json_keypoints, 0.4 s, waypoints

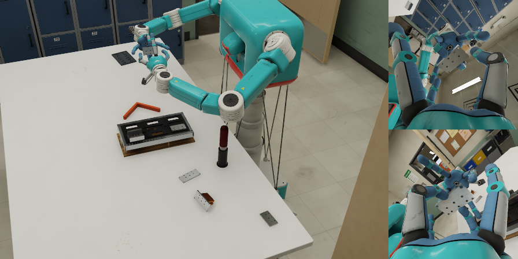R 497 -19 359, 1 100 9, 0 9 -100, 31, tips 0 -21 110, 75 0 122, 0 23 110, -75 0 122. L 496 8 358, 0 -100 9, 100 0 -1, 83, tips 0 48 123, 94 0 110, 0 -48 123, -94 0 110. Base. Camera 816 1651 1233, -23 -76 -61, -96 29 1
{"right": {"points": [496.4, -138.6, 348.3, 497.2, -21.3, 383.9, 497.2, -16.9, 333.4], "thumb": [0.0, -20.7, 110.4], "index": [75.0, 0.0, 121.9], "middle": [0.0, 23.5, 110.1], "ring": [-75.4, 0.0, 122.1]}, "left": {"points": [495.9, 127.1, 347.4, 547.9, 7.7, 357.3, 444.8, 7.4, 357.9], "thumb": [0.0, 48.5, 123.3], "index": [94.5, 0.0, 110.2], "middle": [0.0, -48.0, 123.2], "ring": [-94.5, 0.0, 110.2]}, "base": [0.0, 0.0, 0.000]}

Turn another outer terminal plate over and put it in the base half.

{"right": {"points": [496.2, -140.3, 348.2, 496.9, -22.3, 376.5, 496.9, -19.2, 340.7], "thumb": [0.0, -4.2, 97.9], "index": [75.7, 0.0, 122.0], "middle": [0.0, -1.6, 91.9], "ring": [-76.2, 0.0, 121.7]}, "left": {"points": [495.7, 125.6, 347.3, 547.8, 6.2, 357.3, 444.4, 5.8, 357.8], "thumb": [0.0, 49.0, 122.9], "index": [96.4, 0.0, 108.2], "middle": [0.0, -48.3, 123.2], "ring": [-96.4, 0.0, 108.2]}}
